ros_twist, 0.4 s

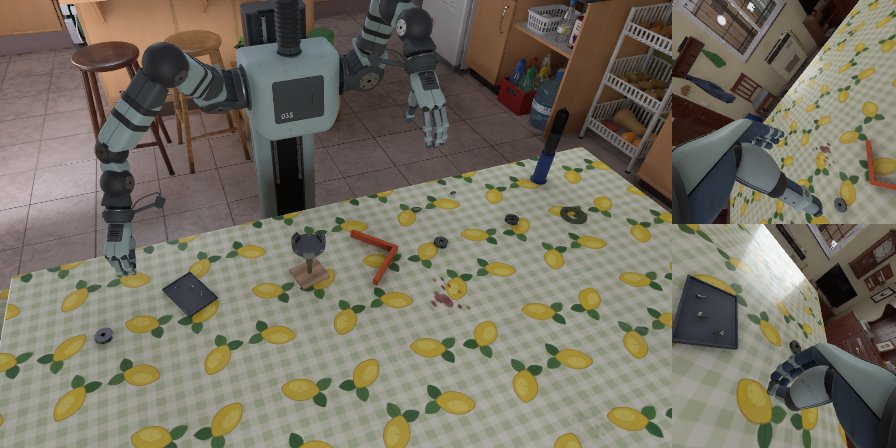R 428 -507 52, 0 0 -100, 94 -35 0, 2, tips 14 32 104, 20 48 105, 5 47 104, -9 36 47. L 550 137 361, 0 0 -100, -100 0 0, 81, tips 13 10 103, 18 -89 104, 3 -89 105, -11 -90 102. Base. Camera 1289 -321 882, -69 26 -68, 34 94 1

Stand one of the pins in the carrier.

right_twist: {linear: {x: 0.052, y: 0.152, z: 0.052}, angular: {x: -0.01, y: 0.00, z: 0.72}}
right_gripper: {position: 0.000}
right_thumb: {thumb_x: -0.002, thumb_y: 0.000, thumb_z: 0.000}
right_index: {index_x: 0.000, index_y: 0.000, index_z: 0.000}
right_middle: {middle_x: 0.000, middle_y: 0.000, middle_z: 0.000}
right_ring: {ring_x: 0.000, ring_y: 0.000, ring_z: 0.000}
left_twist: {linear: {x: 0.000, y: 0.000, z: 0.000}, angular: {x: 0.00, y: 0.00, z: 0.00}}
left_gripper: {position: 0.081}
left_thumb: {thumb_x: 0.000, thumb_y: 0.000, thumb_z: 0.000}
left_index: {index_x: 0.000, index_y: 0.000, index_z: 0.000}
left_middle: {middle_x: 0.000, middle_y: 0.000, middle_z: 0.000}
left_ring: {ring_x: 0.000, ring_y: 0.000, ring_z: 0.000}
cmd_vel: {linear: {x: 0.000, y: 0.000}, angular: {z: 0.000}}
